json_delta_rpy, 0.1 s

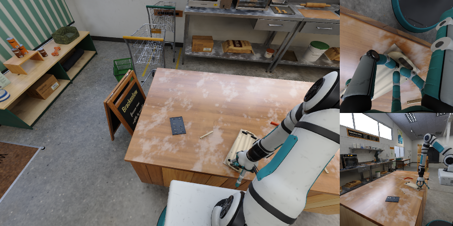R 372 -161 30, 3 5 -100, 56 83 5, 17, tips 0 -16 133, 113 -36 129, 10 13 133, -10 13 133, -113 -36 129. Base. Camera 17 197 900, 61 9 -78, 15 -99 0

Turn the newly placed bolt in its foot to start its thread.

{"arm": {"position": {"x": 0.1, "y": 0.0, "z": -0.5}, "grip": 0.11}}
